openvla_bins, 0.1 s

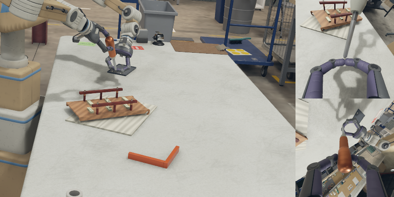R -154 -223 1956, 52 30 80, -19 -87 45, 29, tips 0 -24 145, 0 22 146. L -142 -118 2128, -26 85 -46, -95 -31 -4, 0, tips 0 7 129, 0 -6 129. Base. Camera 739, 9 -93 -36

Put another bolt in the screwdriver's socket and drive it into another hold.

128 128 128 128 128 128 28 128 128 128 128 128 128 128 128 128 128 128 128 0 128 128 128 128 128 127 128 128 128
